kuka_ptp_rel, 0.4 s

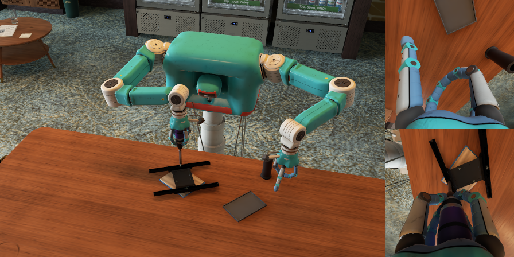R joints 76 31 -61 109 81 -99 128, 387 -54 164, 3 3 -100, 78 -62 0, 24, tips 0 -16 122, 18 0 122, 0 21 122, -18 0 122. L joints 70 77 -71 101 -87 81 -67, 461 379 139, 0 0 -100, -29 -96 0, 0, tips 0 3 110, 83 0 119, 0 -4 110, -76 0 122. Torso joints 409. Base. Camera 1626 329 1156, -79 -21 -58, -26 96 1

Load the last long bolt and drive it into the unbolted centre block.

R: PTP_REL {A1 -0.36, A2 0.63, A3 0.03, A4 0.28, A5 -0.09, A6 0.13, A7 -0.43}
R: GRIP(8.5)
L: GRIP(0.5)
